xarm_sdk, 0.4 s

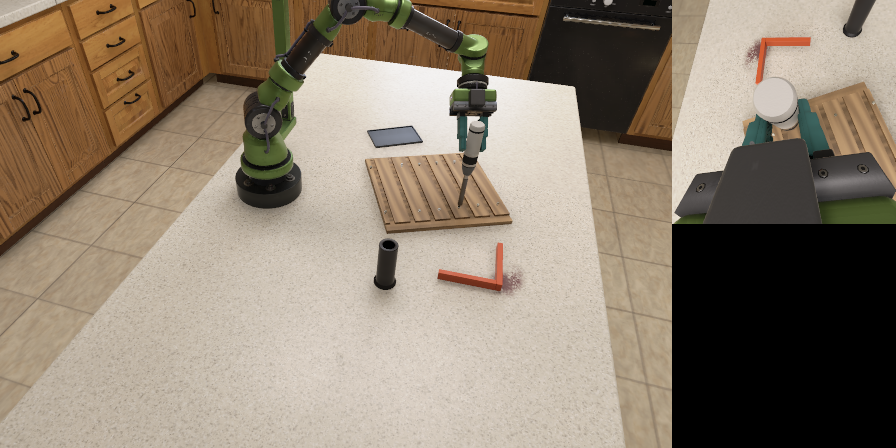R 484 54 194, 19 -68 -71, -96 -27 0, 32. Camera 465 -930 772, -22 72 -66, 95 30 1
arm.set_servo_cartesian([484.1, 53.9, 193.8, -179.6, -44.9, -74.8])
arm.set_gripper_position(293)

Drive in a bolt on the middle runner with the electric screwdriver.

arm.set_servo_cartesian([482.7, 53.3, 189.8, -179.6, -44.9, -74.8])
arm.set_gripper_position(211)
